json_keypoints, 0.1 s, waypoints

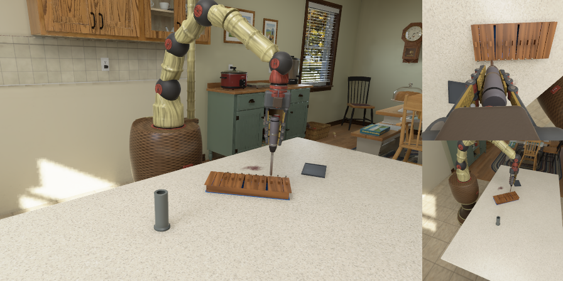R 653 71 185, -3 1 -100, -78 -63 2, 32. Base. Camera 1313 -823 474, -72 63 -27, 66 76 2
{"arm": {"points": [656.6, 70.2, 305.0, 673.5, 87.2, 184.6, 633.4, 54.7, 185.4]}, "base": [0.0, 0.0, 0.000]}

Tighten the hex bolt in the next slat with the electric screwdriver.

{"arm": {"points": [655.6, 68.8, 305.2, 660.0, 76.3, 185.1, 644.4, 63.6, 185.4]}, "base": [-0.1, -0.6, 0.000]}
